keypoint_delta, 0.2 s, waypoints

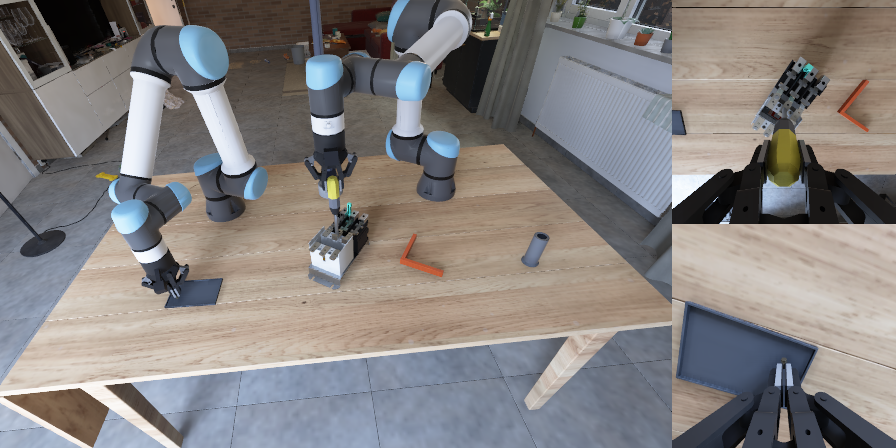R -513 723 587, 0 100 -1, -92 -1 -39, 2. L -35 461 710, 0 100 1, 100 0 8, 30. Camera 760, -4 65 76, 100 6 0

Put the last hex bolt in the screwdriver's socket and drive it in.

R500488500496500498504500502 L500505500470500498530500503
